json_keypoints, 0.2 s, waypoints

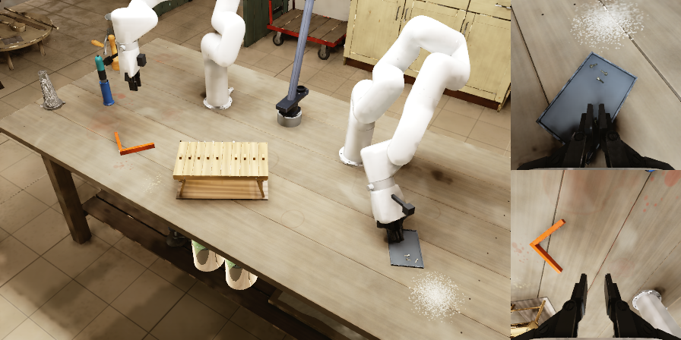R 371 -480 200, 0 0 -100, -92 -39 0, 24. L 374 610 34, 31 57 -76, 88 -48 0, 7. Camera 1419 793 1126, -63 -42 -65, -56 83 0
{"right": {"points": [370.4, -480.2, 319.9, 391.0, -471.3, 200.0, 350.2, -488.8, 199.9]}, "left": {"points": [337.0, 541.8, 125.4, 386.2, 603.5, 33.9, 362.1, 616.6, 33.9]}}

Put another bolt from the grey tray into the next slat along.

{"right": {"points": [370.3, -480.3, 320.0, 390.8, -471.4, 200.0, 350.0, -488.8, 199.9]}, "left": {"points": [336.9, 542.0, 123.8, 386.6, 603.4, 32.3, 361.3, 617.2, 32.3]}}
